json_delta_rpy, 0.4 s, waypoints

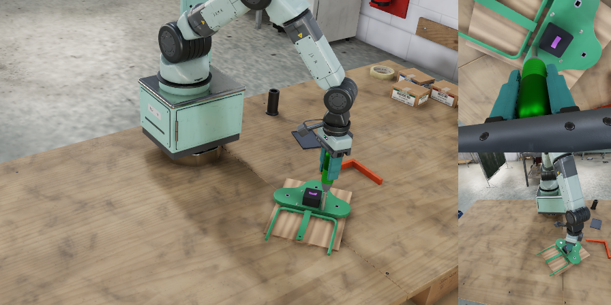R 478 127 910, 0 2 -100, -97 25 1, 32. Camera 1353 -860 1736, -68 51 -52, 57 82 5

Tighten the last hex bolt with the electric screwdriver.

{"arm": {"position": {"x": -1.0, "y": -0.4, "z": -5.2}, "rotation": {"roll": -0.2, "pitch": -0.2, "yaw": 0.0}, "grip": 0.00}}
